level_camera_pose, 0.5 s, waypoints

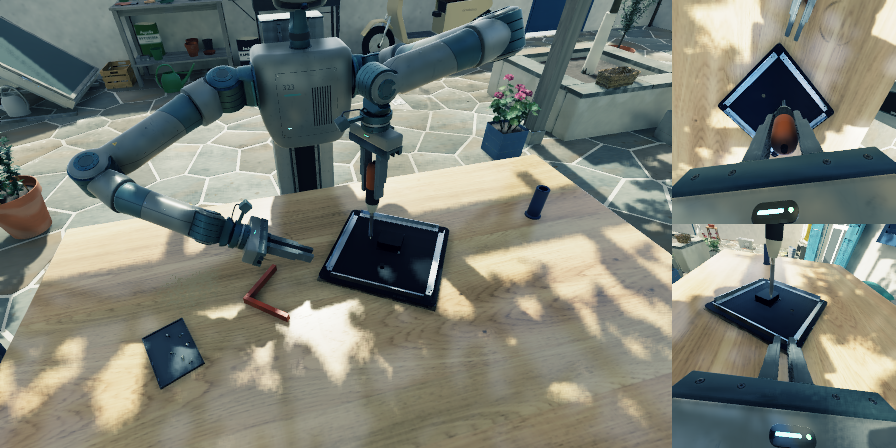R -91 673 677, 88 47 9, 10 0 -99, 13. L 77 515 742, 0 100 0, -60 0 80, 36. Base. Camera 743, -2 64 76, 100 3 0
R477668419588547509510500401013 L519629435500600500440500580036 B500500500

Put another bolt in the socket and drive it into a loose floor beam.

R445668401573569494492500400013 L523638436500600500440500580000
